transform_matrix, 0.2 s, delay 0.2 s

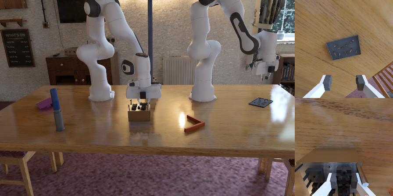R 370 -5 82, 0 0 -100, -6 100 0, 25. L 144 719 166, 0 0 -100, -59 81 0, 46. Camera 1678 177 585, -93 -12 -34, -11 99 -4
right matrix: -0.998 -0.059 -0.003 0.370 -0.059 0.998 0.000 -0.005 0.003 0.000 -1.000 0.082; gripper: 0.025
left matrix: -0.808 -0.590 0.001 0.144 -0.590 0.808 -0.001 0.719 0.000 -0.001 -1.000 0.166; gripper: 0.046

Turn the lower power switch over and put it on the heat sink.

right matrix: -0.998 -0.058 -0.002 0.371 -0.058 0.998 0.001 -0.005 0.002 0.001 -1.000 0.078; gripper: 0.000
